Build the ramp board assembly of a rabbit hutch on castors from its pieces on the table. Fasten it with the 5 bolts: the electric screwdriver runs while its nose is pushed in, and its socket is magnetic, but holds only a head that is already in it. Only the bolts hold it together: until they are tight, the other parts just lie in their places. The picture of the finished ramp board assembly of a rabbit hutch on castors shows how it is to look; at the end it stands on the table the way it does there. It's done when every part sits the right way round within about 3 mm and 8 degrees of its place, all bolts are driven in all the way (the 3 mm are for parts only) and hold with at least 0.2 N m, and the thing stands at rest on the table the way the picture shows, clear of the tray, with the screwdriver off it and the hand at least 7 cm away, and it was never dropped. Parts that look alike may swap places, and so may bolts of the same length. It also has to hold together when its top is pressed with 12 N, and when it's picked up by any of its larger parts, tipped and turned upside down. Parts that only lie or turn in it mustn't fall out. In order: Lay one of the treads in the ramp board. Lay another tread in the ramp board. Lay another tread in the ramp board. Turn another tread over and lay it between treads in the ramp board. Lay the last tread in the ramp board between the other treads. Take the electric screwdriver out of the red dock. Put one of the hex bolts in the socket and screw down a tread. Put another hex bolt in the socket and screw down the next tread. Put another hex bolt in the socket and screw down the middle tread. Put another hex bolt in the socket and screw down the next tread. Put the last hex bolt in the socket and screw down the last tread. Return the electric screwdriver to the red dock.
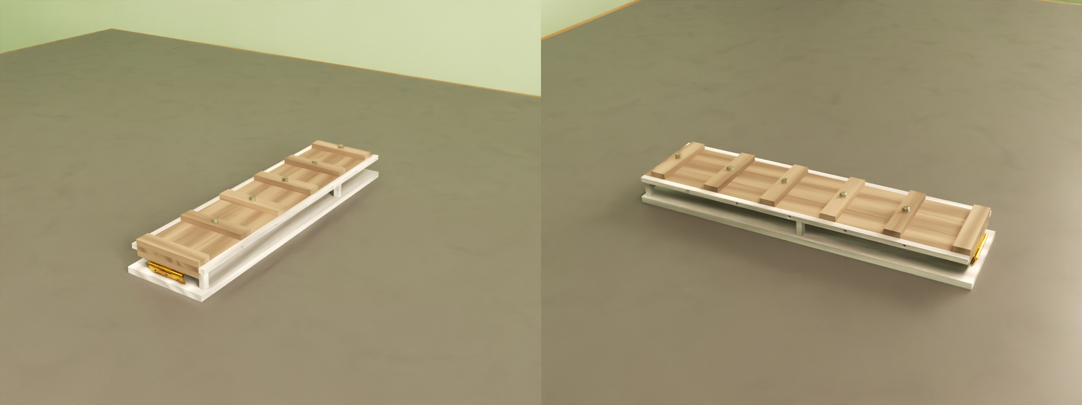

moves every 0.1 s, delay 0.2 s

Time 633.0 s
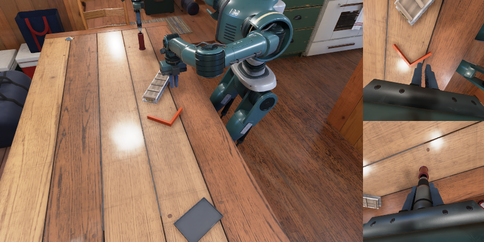C544 R430660651500600498484502599031e503600632 L491666480500600500595500531010e522595413

R501507500
R500503500
hold
hold
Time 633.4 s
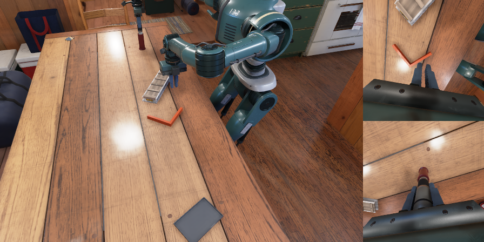C544 R430666651499600498484502599031e503602632 L491666480500600500595500531010e522595413

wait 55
R501500500500500500528
hold
hold
hold
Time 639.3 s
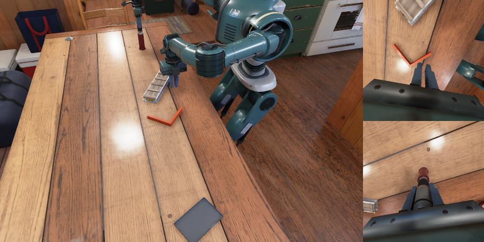C544 R430666651499600498484502599031e503602632 L491666480500600500595500531010e522595413

hold
hold
hold
R500495500
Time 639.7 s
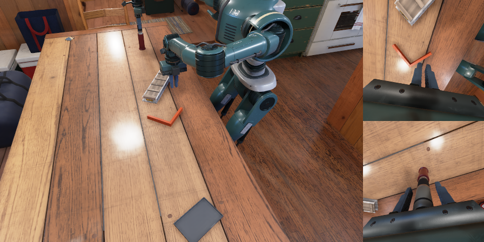C544 R431666651499600498484502599059e503602632 L491666480500600500595500531010e522595413

R500486500
R500474500
R499464500
R499459500
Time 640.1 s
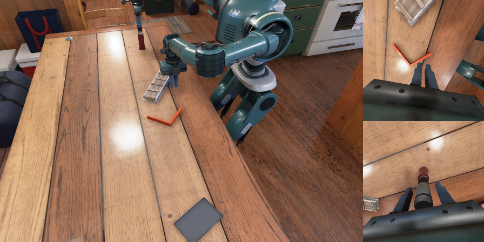C544 R431662651499600498484502599059e503601632 L491666480500600500595500531010e522595413

R500460500
R500469500
R500480500
R500490500
